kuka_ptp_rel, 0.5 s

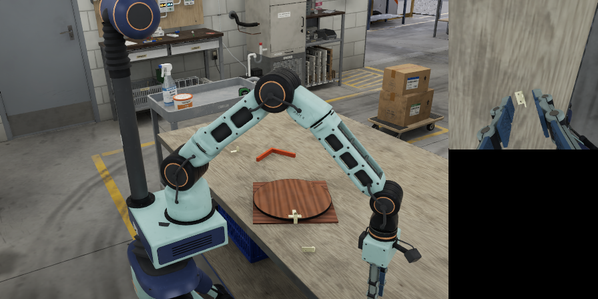R joints 49 43 -3 95 3 42 10, 362 -413 827, 0 0 -100, -90 -44 0, 32. Torso joints 330. Base. Camera -315 -1018 1635, 38 83 -41, 90 -44 -6

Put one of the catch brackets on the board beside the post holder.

PTP_REL {A1 0.22, A2 3.54, A3 0.32, A4 0.30, A5 0.48, A6 -4.14, A7 -0.38}
GRIP(13.1)
